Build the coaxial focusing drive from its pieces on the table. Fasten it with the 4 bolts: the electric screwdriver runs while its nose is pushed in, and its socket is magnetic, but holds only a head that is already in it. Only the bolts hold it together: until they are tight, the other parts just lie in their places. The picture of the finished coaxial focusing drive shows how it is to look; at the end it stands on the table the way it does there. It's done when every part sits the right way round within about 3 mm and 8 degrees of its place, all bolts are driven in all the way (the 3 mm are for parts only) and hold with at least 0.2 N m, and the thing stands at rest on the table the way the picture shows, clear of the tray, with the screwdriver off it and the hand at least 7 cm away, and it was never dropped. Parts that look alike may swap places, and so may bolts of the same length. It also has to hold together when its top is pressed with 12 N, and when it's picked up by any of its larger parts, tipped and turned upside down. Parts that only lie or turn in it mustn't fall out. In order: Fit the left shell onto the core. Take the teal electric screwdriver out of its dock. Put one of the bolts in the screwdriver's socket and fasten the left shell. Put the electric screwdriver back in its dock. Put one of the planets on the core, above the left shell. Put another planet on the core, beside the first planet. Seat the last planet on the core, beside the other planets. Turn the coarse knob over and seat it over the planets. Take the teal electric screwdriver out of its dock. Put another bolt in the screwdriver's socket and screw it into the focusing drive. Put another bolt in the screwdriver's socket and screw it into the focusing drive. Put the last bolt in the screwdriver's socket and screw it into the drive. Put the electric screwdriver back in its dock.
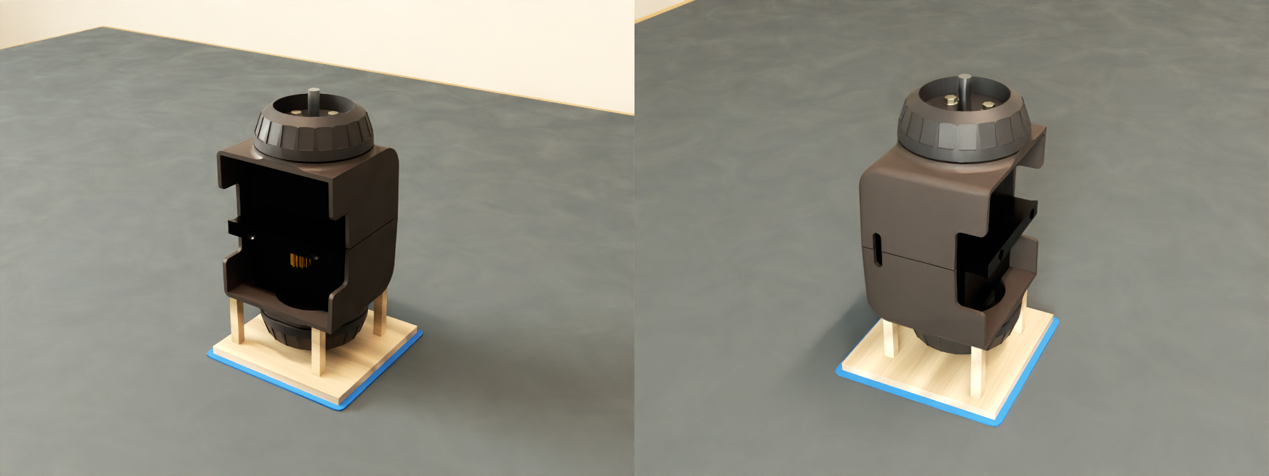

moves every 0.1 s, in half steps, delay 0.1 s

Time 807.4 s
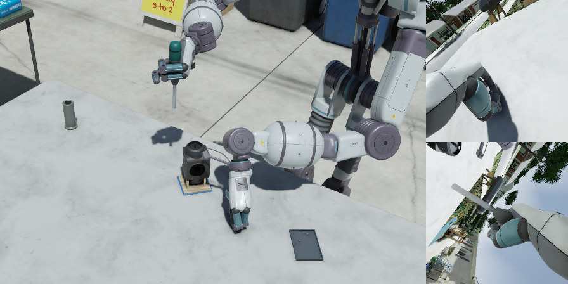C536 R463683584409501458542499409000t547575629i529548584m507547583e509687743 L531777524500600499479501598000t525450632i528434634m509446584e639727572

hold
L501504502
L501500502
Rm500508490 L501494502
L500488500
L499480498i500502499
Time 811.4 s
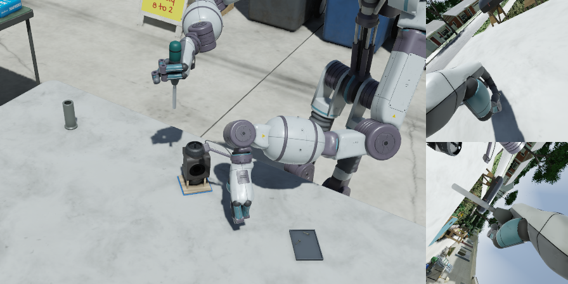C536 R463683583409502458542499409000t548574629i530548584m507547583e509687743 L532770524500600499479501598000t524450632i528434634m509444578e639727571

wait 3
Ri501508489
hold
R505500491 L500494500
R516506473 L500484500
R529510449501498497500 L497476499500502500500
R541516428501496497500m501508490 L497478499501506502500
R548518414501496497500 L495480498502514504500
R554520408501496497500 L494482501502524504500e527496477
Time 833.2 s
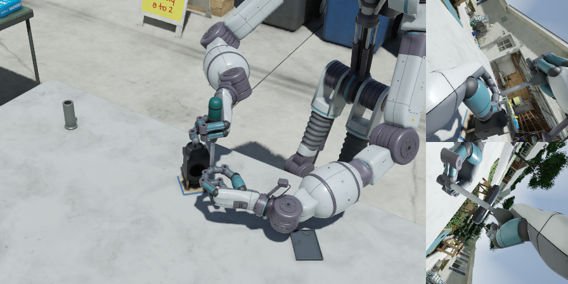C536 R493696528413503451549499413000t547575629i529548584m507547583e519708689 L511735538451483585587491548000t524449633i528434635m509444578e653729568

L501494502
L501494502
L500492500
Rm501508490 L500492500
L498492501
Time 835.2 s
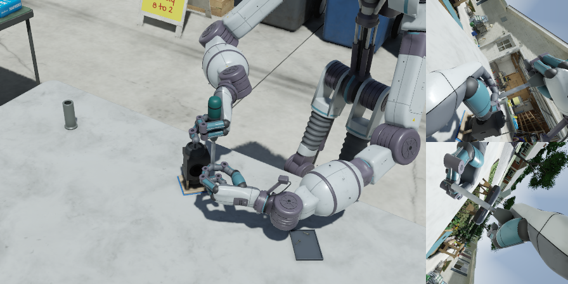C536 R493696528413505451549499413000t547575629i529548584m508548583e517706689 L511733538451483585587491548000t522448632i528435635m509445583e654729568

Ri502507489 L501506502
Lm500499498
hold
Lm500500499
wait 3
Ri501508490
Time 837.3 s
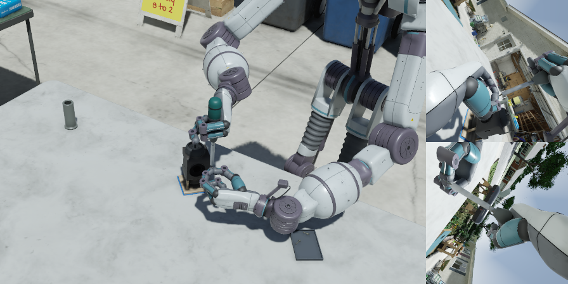C536 R493696528413503451549499413000t548575629i529548584m507548583e518707689 L511736538451483585587491548000t524448633i528435635m509445584e653729569

hold
hold
hold
hold
Ri501507489 Lt501502500i500499499m500500502
Lt500509501i499492500m499500505
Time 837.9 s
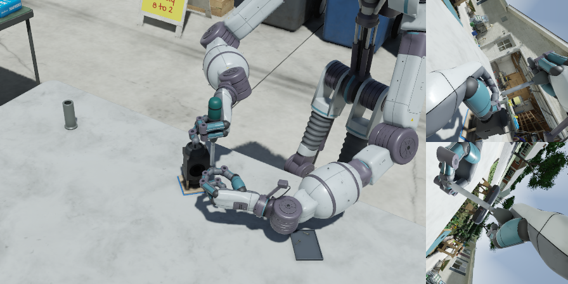C536 R493696528413503451549499413000t548575629i529548584m507548583e518707689 L511737538451483585587491548000t524448633i528435635m509445585e653729569

Lt500514501i498488500m499500507
Lt500513501i499489500m500500506
Lt500507500i499494500m500500503
Rm501508490
hold
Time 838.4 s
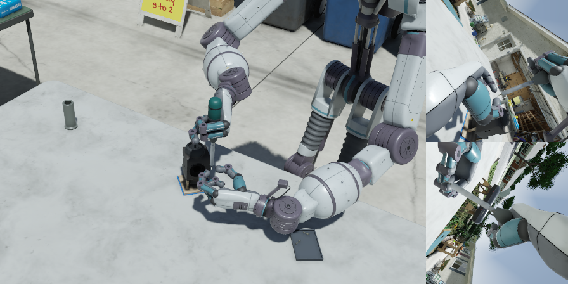C536 R493696528413503451549499413000t548575629i529548584m507547583e519708689 L511737538451483585587491548008t524462633i526422635m509446592e653729569

hold
Rm500508490
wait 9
Ri500508489
hold
hold
Rm500508490
Ri501507489
hold
hold
hold
hold
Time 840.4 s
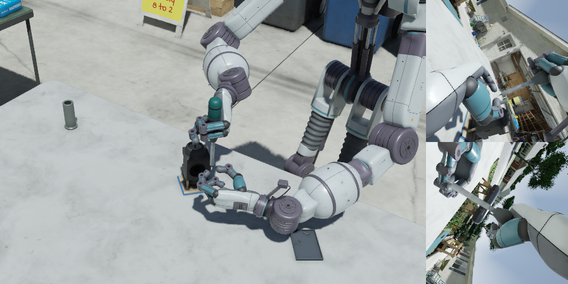C536 R493696528413503451549499413000t547575629i529548584m508548583e519708689 L511737538451483585587491548009t524463633i526421635m508446592e653729569

hold
Ri501507489
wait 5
Ri502507489
hold
hold
hold
hold
Ri501507489
hold
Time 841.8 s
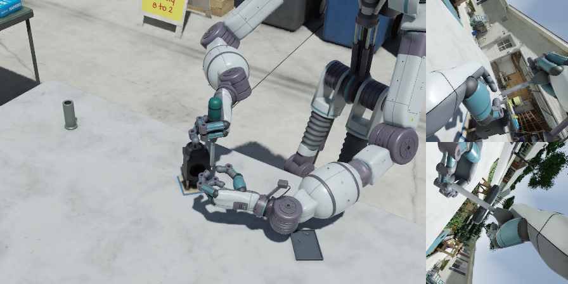C536 R493696528413503451549499413000t548575629i530548584m508547583e519708689 L511737538451483585587491548009t524463633i526421635m508446592e653729569

hold
hold
hold
hold
hold
Rm499508490
hold
hold
Ri501507489m500508490
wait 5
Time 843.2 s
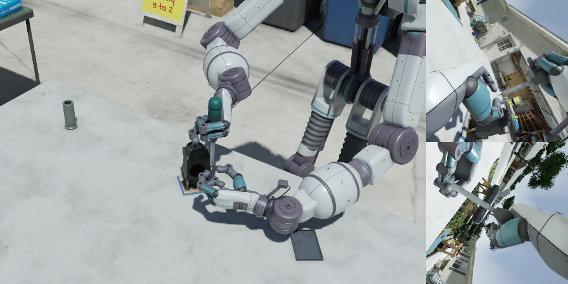C536 R493696528413503451549499413000t548575629i529548584m507547583e519708689 L511737538451483585587491548009t524463633i526421635m508446592e653729569

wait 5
Rm501508490
R500486500 L506506489
R498466501 L517516470e500492482
R491456518m500508490 L518526458495498498500
R482466546501504497500e470474540 L511532462488496493500
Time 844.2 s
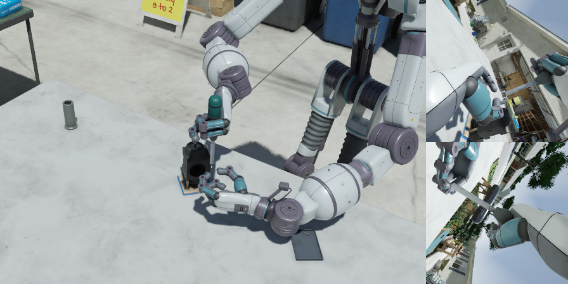C536 R493693528413503451549499413000t548575629i529548584m508547583e517706689 L512738536451483585587491548009t524463633i526421635m508446592e653728568

R470482573499506498500 L492534482479496488500
R464492588497506499500i500507489 L471532505473494484500
R460502589497506499500 L455532521467492480500
R459506587499508498500 L448530526464490479500
R463508577500508500500 L447526525464490479500
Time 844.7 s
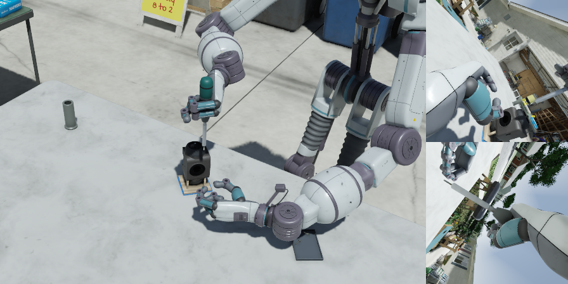C536 R486689545411503454546498411000t547575629i529548584m508548583e514704705 L509748533446504584584491554009t524463633i526421635m508446592e652726563

R472516564500506500500 L450528525467490480500
R484528541500504500500i501507489 L452530529466490478500
R493532519499504498500m500508490 L451532532464490479500
R499532503e515514504 L455528527467492482500
R501526497 L464522521474494488500e486486480
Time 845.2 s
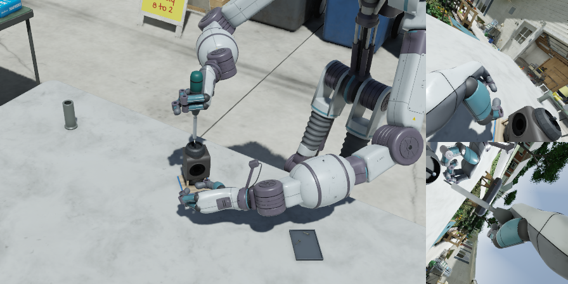C536 R479694559409502458542497409000t547575629i529548584m508548583e517706718 L495757539444539573578494563009t524463633i526421635m508446592e651723559

R499516498 L478514510483496492500
L489506505
hold
Ri501507489 L500496500499498498500
hold
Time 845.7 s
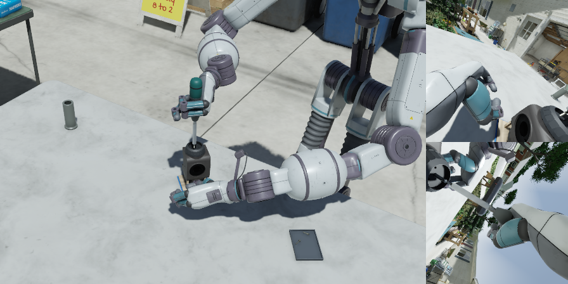C536 R479698559409501458541497409000t547575629i529548584m508548583e518708718 L490760541445551566576498565009t524463633i526421635m508446592e649721556

L503500501500500500500
L500500500
L500500500
hold
hold
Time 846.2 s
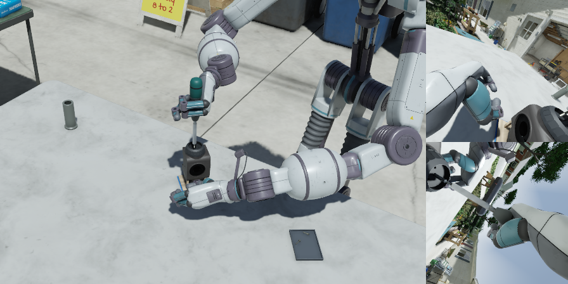C536 R479698559409502459541497409000t547575629i529548584m508548583e518708718 L490761542445551566575498566009t524463633i526421635m508446592e649721556

hold
Ri502507489
hold
hold
hold
hold
Ri501507489
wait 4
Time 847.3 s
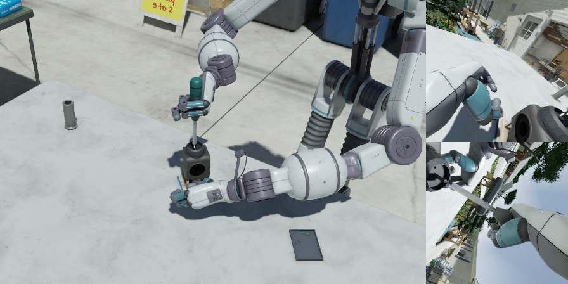C536 R479698559409502459541497409000t548575629i530548584m508547583e518708718 L490761542445551566575498566009t524463633i526421635m508446592e649721556

hold
hold
hold
hold
hold
Rm499508490
Ri501507489
hold
Rm500508490
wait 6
Rm500508490
hold
Ri500508489
hold
hold
hold
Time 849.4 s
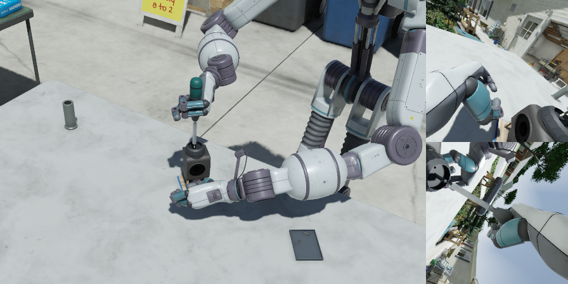C536 R479698559409502459541497409000t547575629i529548584m507548583e518708718 L490761542445551566575498566009t524463633i526421635m508446592e649721556

Ri501507489
hold
Rm501508490
Ri501507489
hold
hold
Ri501507489
Rm500508490
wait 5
Ri502507489
hold
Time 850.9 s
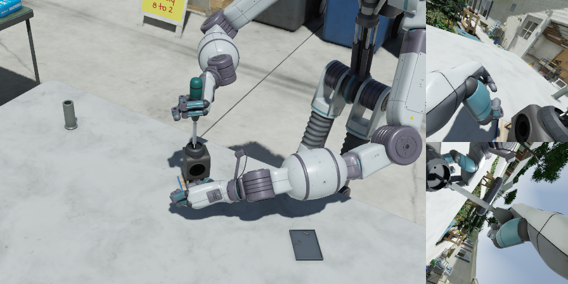C536 R479698559409502459541497409000t547575629i530548584m508547583e518708718 L490761542445551566575498566009t524463633i526421635m508446592e649721556

hold
hold
hold
Ri501507489
hold
hold
Rm499508490
hold
hold
hold
Rm500508490
hold
hold
Ri501508489
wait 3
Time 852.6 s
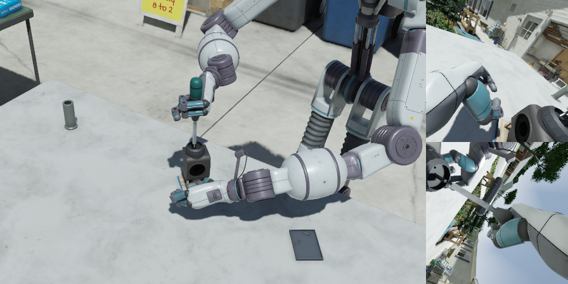C536 R479698559409502459541497409000t548575629i529548584m507548583e518708718 L490761542445551566575498566009t524463633i526421635m508446592e649721556

Rm500508490
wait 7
Rm501508490
hold
hold
hold
Rm500508490
hold
hold
hold
hold
hold
Rm500508490
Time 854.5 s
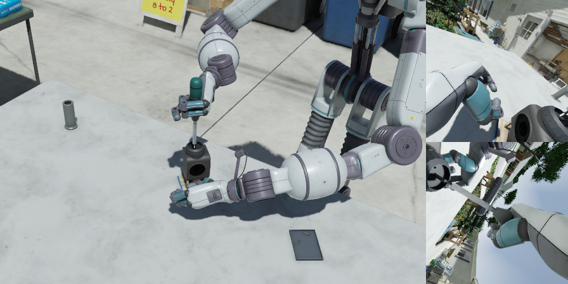C536 R479698559409502459541497409000t548575629i529548584m508548583e518708718 L490761542445551566575498566009t524463633i526421635m508446592e649721556

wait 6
Rm499508490
hold
R500500500
R500504500i501507489
R499508498m500508490
R499508498
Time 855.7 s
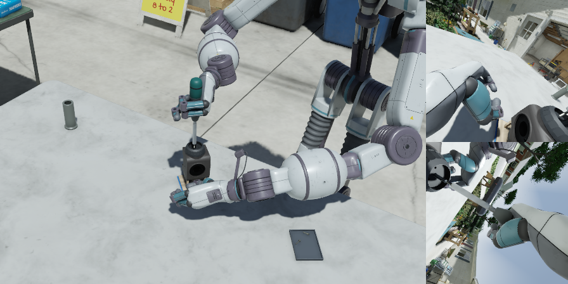C536 R479699559409502459541497409000t548575629i529548584m507548583e519708718 L490761542445551566575498566009t524463633i526421635m508446592e649721556

R500504500
hold
R501500502
hold
hold
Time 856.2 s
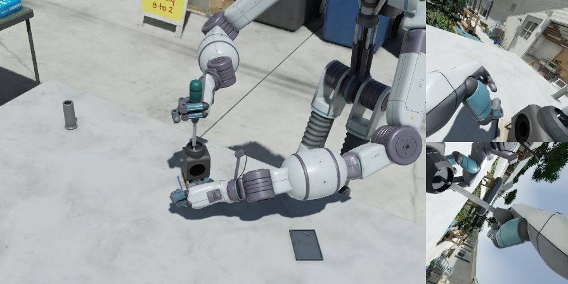C536 R479700559409502458541497409000t548575629i529548584m507548583e519709718 L490761542445551566575498566009t524463633i526421635m508446592e649721556

R500500500
R501502502m501508490
hold
hold
hold
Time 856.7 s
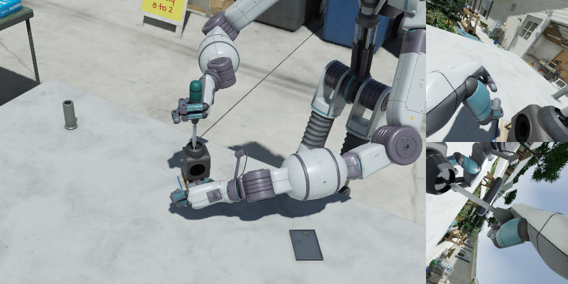C536 R479701559409502459541497409000t548575629i529548584m508547583e520709718 L490761542445551566575498566009t524463633i526421635m508446592e649721556

hold
Rm500508490
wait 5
R500500500
R500504500
R500510500m499508490
R500512500
R500512500
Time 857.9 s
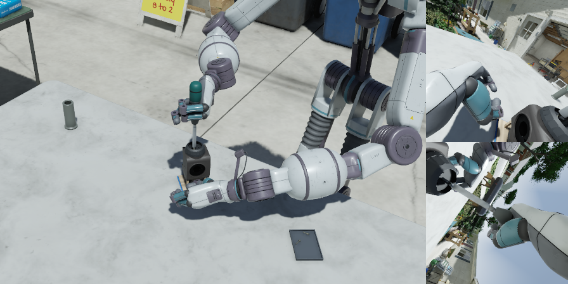C536 R479702559409502459541497409000t548575629i529548584m508548583e520710718 L490761542445551566575498566009t524463633i526421635m508446592e649721556

R501510502
R501514502m500508490
R501516502
R502516499
hold
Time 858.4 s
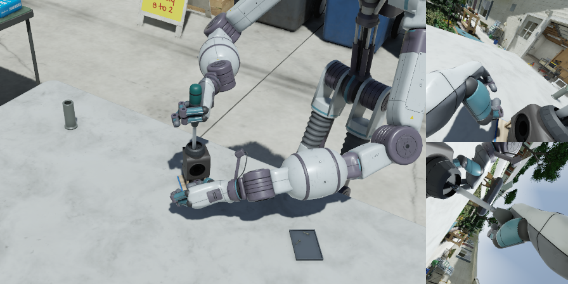C536 R479704559409502459541497409000t547575629i529548584m507547583e522711718 L490761542445551566575498566009t524463633i526421635m508446592e649721556

Rm501508490
R500508500
hold
hold
hold
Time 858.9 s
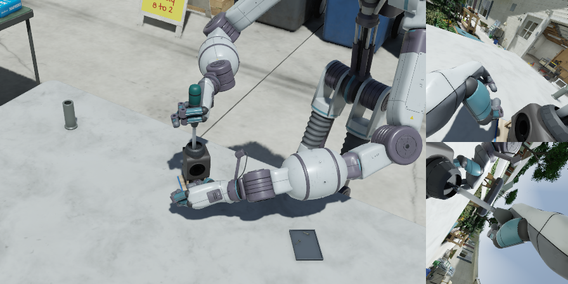C536 R479704559409504459541497409000t547575629i529548584m508547583e521710718 L490761542445551566575497566009t524463633i526421635m508446592e649721556

hold
hold
hold
R503508501
hold
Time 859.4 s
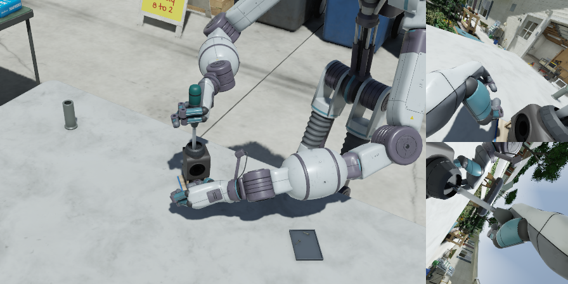C536 R479704559409503459541497409000t547575629i529548584m508547583e521710718 L490761542445551566575498566009t524463633i526421635m508446592e649721556

hold
R503508501
hold
R502510499
hold
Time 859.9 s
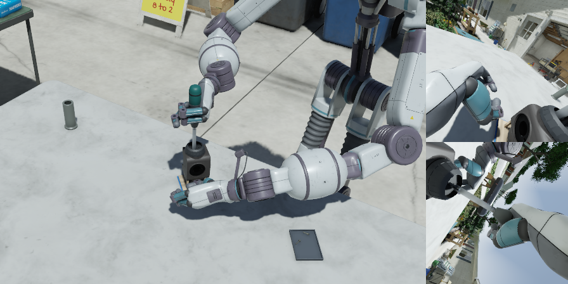C536 R479705559409503459541497409000t547575629i529548584m508547583e522710718 L490761542445551566575498566009t524463633i526421635m508446592e649721556

Rm500508490
R503508501
hold
hold
hold
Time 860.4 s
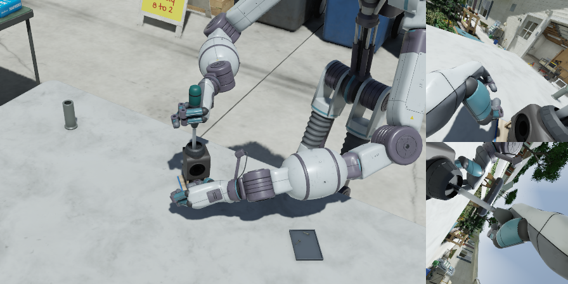C536 R479705559409503459541497409000t547575629i529548584m508547583e521710718 L490761542445551566575498566009t524463633i526421635m508446592e649721556

R503510501
hold
hold
R502508499
hold
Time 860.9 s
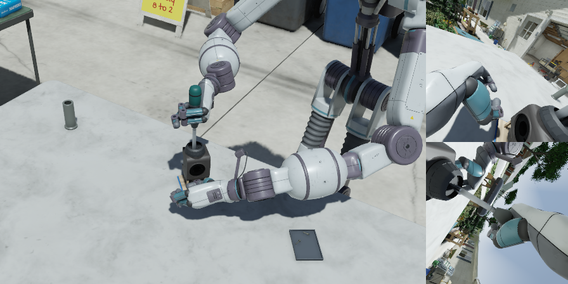C536 R479705559409503459541497409000t547575629i529548584m508547583e522711718 L490761542445551566575498566009t524463633i526421635m508446592e649721556

hold
R503508501
hold
R503510501
hold
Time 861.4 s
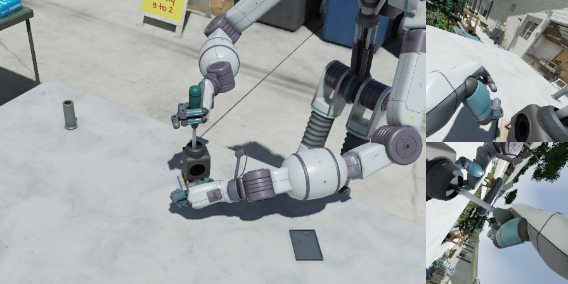C536 R479705559409503459541497409000t547575629i529548584m508547583e522711718 L490761542445551566575498566009t524463633i526421635m508446592e649721556

hold
hold
hold
Ri502507489
hold
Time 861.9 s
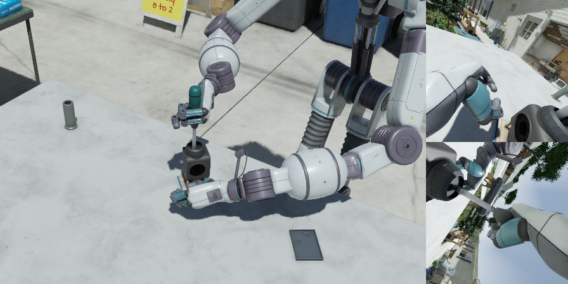C536 R479705559409503459541497409000t547575629i529548584m508547583e522711718 L490761542445551566575498566009t524463633i526421635m508446592e649721556

hold
R502508499
R502510499
hold
Ri501507489
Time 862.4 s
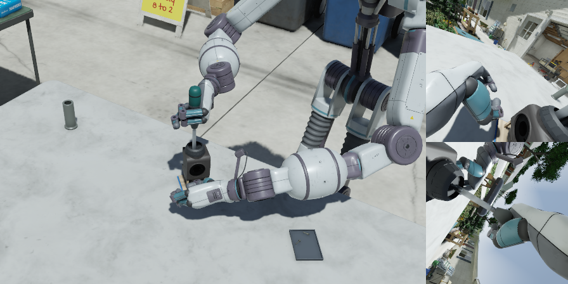C536 R479706559409503458542497409000t548575629i530548584m508548583e522711718 L490760542445551566575498566009t524463633i526421635m508446592e649721556

hold
hold
hold
Re596578484
hold
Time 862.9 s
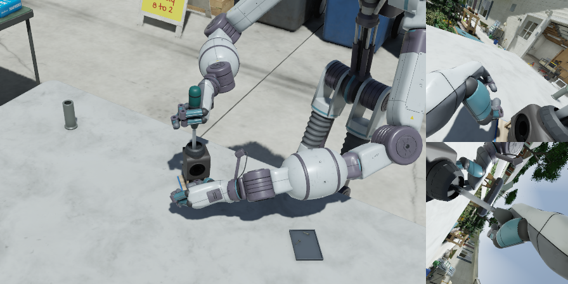C536 R479706559409504459541497409000t547575629i529548584m508548583e522711718 L490761542445551566575498566009t524463633i526421635m508446592e649721556

hold
hold
hold
hold
hold
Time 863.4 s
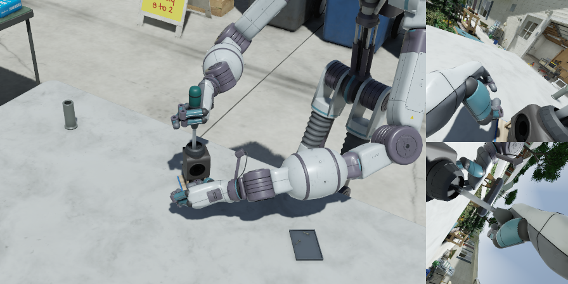C536 R479706559409503458542497409000t547575629i529548584m508548583e532720716 L490760542445551566575498566009t524463633i526421635m508446592e649721556

hold
hold
hold
hold
hold
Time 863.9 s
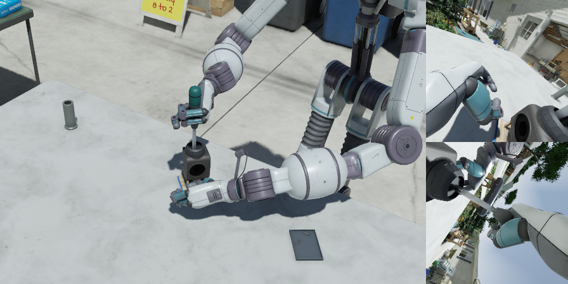C536 R479706559409503459541497409000t547575629i529548584m508548583e533720716 L490760542445551566575498566009t524463633i526421635m508446592e649721556

hold
hold
Ri501507488
hold
hold
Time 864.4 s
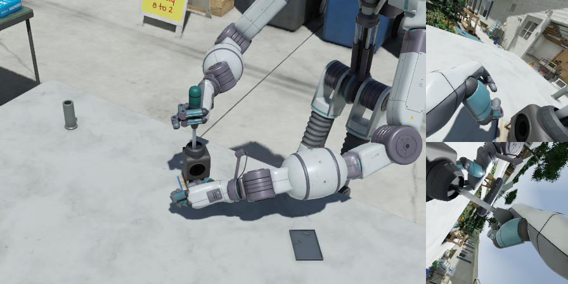C536 R479706559409503459541497409000t547575629i529548584m508547583e533720716 L490760542445551566575498566009t524463633i526421635m508446592e649721556

hold
hold
hold
hold
Rm501507489
hold
hold
hold
hold
hold
Rm500508490
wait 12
Rm501508491
Ri502507489
hold
hold
Rm500508490
hold
hold
hold
Ri501507488
hold
hold
hold
hold
hold
hold
hold
hold
hold
Rm500508490
hold
hold
hold
hold
hold
hold
hold
hold
hold
Ri501507489
hold
hold
hold
hold
hold
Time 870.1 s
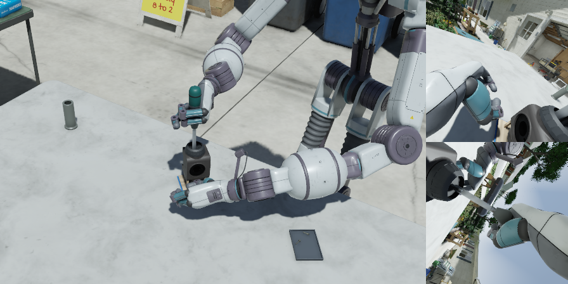C536 R479706559409503459541497409000t548575629i529548584m508548583e533720716 L490760542445551566575498566009t524463633i526421635m508446592e649721556

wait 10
R503508501 L502500499t500497500i500502500
R504504500 L514500491496508500500i500501500
R504496500i501507488 L527500483489516501500t501494498i501504498m500500498
R504482500 L542498476482524504500t501491496i501507496m500501496
R502466499 L550496475480530505500t501491496i501508496
R502448499 L555494472478532504500i501506498m500500496
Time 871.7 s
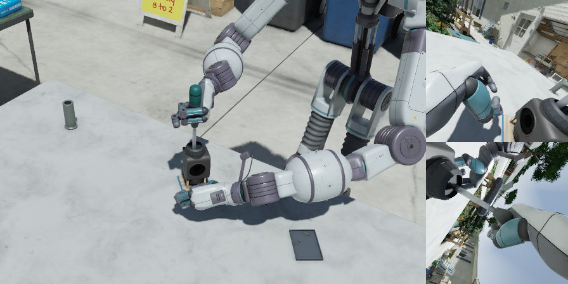C536 R479704559409503459541497409000t548575629i529548584m508548583e532719716 L495761539450555567581503558000t525456631i527426633m508446590e651719553

R502438499 L557492471478534504500t499506503i499496503m500500503
R504452500 L558500473478534504500t499508504i499494504m500500503
R501464502 L555504472478534504500
R501482502 L554502475478534504500m500499502
L555500476478534504500
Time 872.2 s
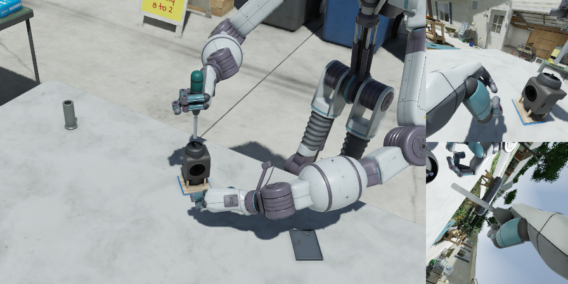C536 R480692559409501458541497409000t548575629i529548584m508548583e526714715 L510760532467567566594516531002t524458633i527425635m508446591e655715547

L559500475479534503500
L560498477479534503500
L560498477478534504500
Ri501507489 L557500480478534504500
L561502478478532504500
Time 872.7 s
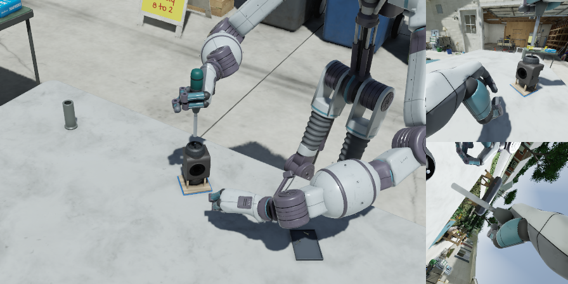C536 R480691559409501458542497409000t548575629i529548584m508548583e525714715 L525760525481579559597523500004t524459633i527424635m508446592e659710541

L562500478477532502500e520474471
L562500478477534502500
L559498475479534503500
L559502475479534503500
L559502475477534502500
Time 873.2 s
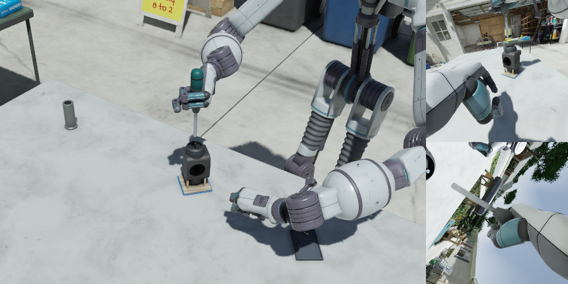C536 R480691559409501458541497409000t548575629i529548584m508548583e525714715 L540760519493589545592524468004t524459633i527424635m508446592e664705535

L558500477477534502500
L559500479477534502500
L559500479478532504500
L559500475477532502500
L559498475478532501500
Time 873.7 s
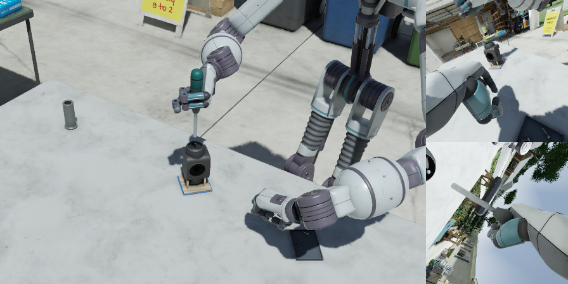C536 R480691559409502458542497409000t548575629i529548584m508548583e525714715 L555760512499596527578517439004t524459633i527424635m508446592e670700530

L558494477478534501500e532472478
L561496480478534504500
L560500483478532504500
L552512484481526502500
L540528486487520501500
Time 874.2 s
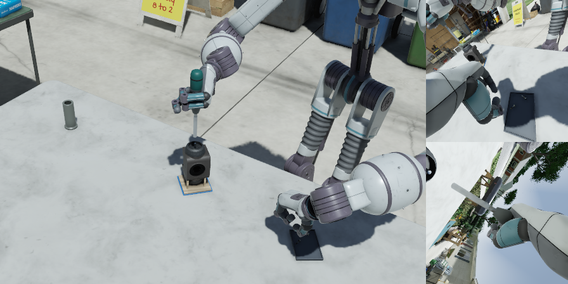C536 R480692559409502458542497409000t548575629i529548584m508548583e525714715 L570760506500600507557505418004t524459633i527424635m508446592e680694526

L522540496493512499500
L509536500
L499520503
L500508500500500500500
hold
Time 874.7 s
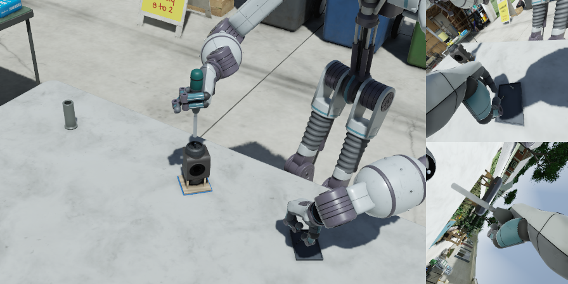C536 R480692559409502458541497409000t548575629i529548584m508548583e525714715 L576767504500600500549500413004t524459633i527424635m508446592e682694527

hold
hold
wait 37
Rm500507489
hold
hold
